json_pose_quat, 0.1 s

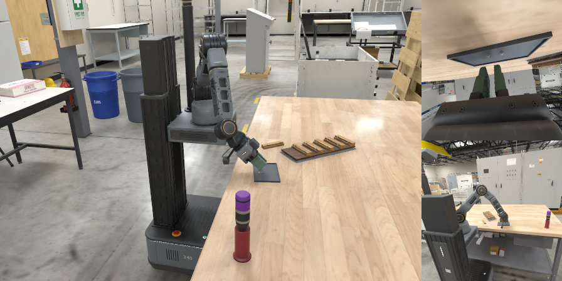R 371 -371 47, 71 6 -70, -8 100 0, 13. Base. Camera 471 -1516 616, -23 89 -38, 97 24 -3
{"arm": {"position": [0.371, -0.371, 0.047], "rotation": [0.385, -0.036, 0.922, 0.017], "gripper": 0.013}, "base": [0.000, 0.000, 0.000]}

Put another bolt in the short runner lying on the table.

{"arm": {"position": [0.372, -0.370, 0.039]}, "base": [0.000, 0.000, 0.001]}
